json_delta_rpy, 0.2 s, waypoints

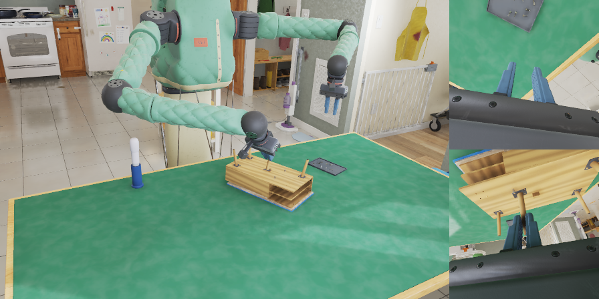R 814 -61 181, -31 54 -78, -90 -43 7, 8. L 615 398 231, 0 0 -100, -89 -45 0, 28. Base. Camera 1829 -773 766, -81 42 -42, 45 89 2

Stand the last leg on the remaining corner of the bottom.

{"right": {"position": {"x": 43.7, "y": 29.5, "z": -9.9}, "rotation": {"roll": 8.7, "pitch": 6.2, "yaw": -0.7}, "grip": 0.00}, "left": {"position": {"x": 0.0, "y": 0.0, "z": -0.1}}, "base": {"forward": 0.0, "left": -0.1, "turn_left": 0.0}}
